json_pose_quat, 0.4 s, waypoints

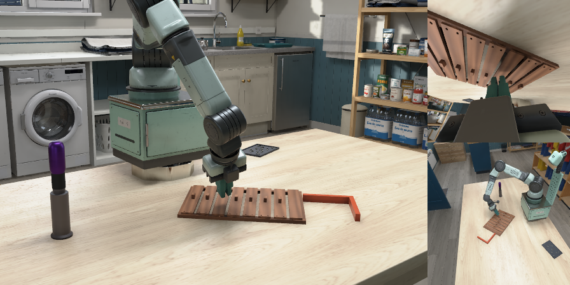R 378 -58 818, -40 33 -86, -26 -94 -24, 6. Camera 1345 -840 1243, -77 59 -24, 61 79 1
{"arm": {"position": [0.378, -0.058, 0.818], "rotation": [0.148, -0.958, 0.099, 0.225], "gripper": 0.006}}

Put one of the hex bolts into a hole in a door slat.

{"arm": {"position": [0.361, -0.144, 0.814], "rotation": [0.119, -0.908, 0.302, 0.263], "gripper": 0.001}}
